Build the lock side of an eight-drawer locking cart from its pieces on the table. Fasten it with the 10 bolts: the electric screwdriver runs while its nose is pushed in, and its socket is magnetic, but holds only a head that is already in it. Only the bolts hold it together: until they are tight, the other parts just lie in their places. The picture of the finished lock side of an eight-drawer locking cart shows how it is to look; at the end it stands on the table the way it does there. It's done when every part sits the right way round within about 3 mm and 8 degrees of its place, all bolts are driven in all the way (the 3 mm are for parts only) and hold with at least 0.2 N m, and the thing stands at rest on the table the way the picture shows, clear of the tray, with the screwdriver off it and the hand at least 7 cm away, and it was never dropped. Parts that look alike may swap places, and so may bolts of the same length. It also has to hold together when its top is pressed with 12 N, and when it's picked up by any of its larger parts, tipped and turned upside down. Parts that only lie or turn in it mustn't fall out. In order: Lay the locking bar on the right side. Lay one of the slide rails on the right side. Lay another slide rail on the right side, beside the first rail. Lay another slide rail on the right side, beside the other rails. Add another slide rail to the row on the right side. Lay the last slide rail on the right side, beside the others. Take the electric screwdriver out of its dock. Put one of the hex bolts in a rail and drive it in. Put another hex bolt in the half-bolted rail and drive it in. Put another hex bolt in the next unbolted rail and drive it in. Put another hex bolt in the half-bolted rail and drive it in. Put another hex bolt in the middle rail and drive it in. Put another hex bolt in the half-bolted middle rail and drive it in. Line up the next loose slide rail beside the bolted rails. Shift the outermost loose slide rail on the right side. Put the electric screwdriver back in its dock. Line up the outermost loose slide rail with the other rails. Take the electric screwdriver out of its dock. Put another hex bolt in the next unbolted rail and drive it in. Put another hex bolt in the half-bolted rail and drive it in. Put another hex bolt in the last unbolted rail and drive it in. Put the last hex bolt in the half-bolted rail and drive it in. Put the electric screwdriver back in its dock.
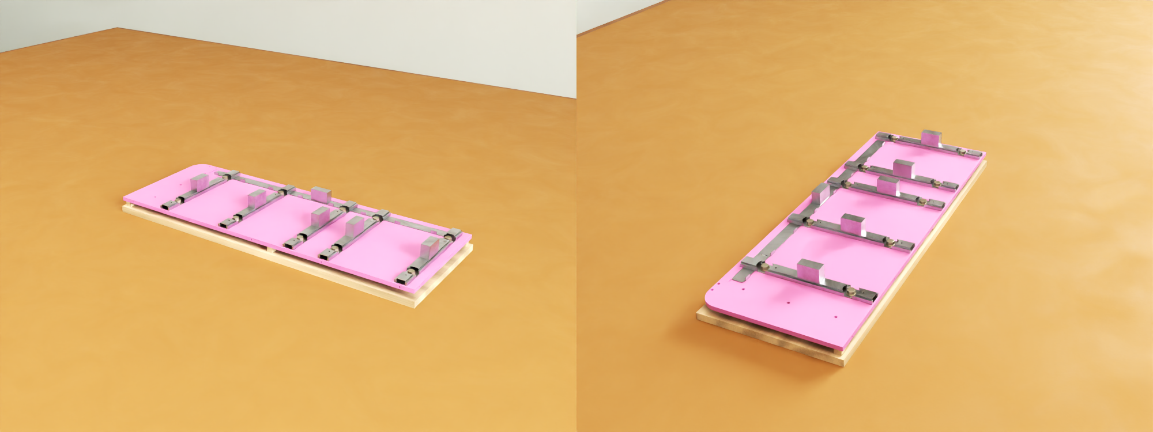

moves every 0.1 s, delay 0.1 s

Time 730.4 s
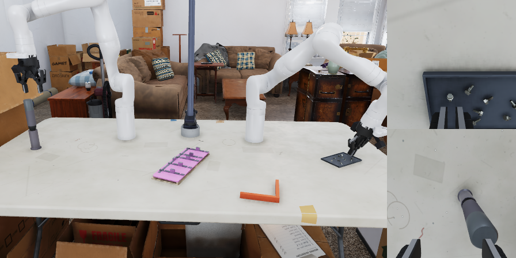C519 R323576595500600500401500513061e400476605 L678638572483594530412500452008e627518555

R479504510
hold
R499500501
hold
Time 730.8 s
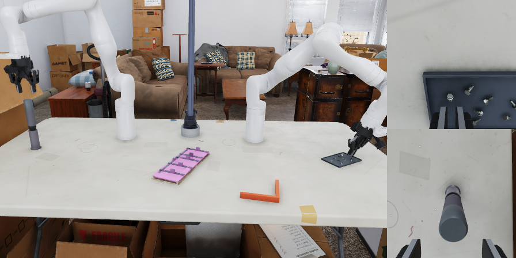C519 R316578598501600500401501515061e392479601 L678638572483594530412500452008e627518555

hold
hold
hold
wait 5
R500503500e500502496
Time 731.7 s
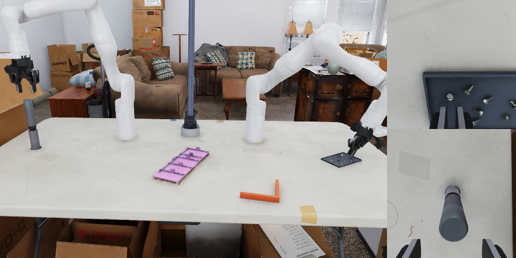C519 R316577598501600500401500515061e392479601 L678638572483594530412500452008e627518555

R499512500
R498523500
R497528500
R498529500
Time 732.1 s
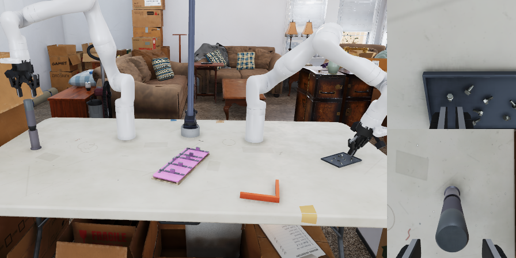C519 R315585598501600500401501515061e389481598 L678638572483594530412500452008e627518555

R499527500
R500526500
R500520501
R500515500
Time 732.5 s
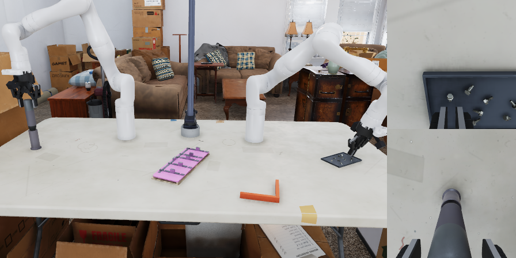C519 R315595598501600501401501515061e386483596 L678638572483594530412500452008e627518555

hold
hold
hold
R500500500500500500460
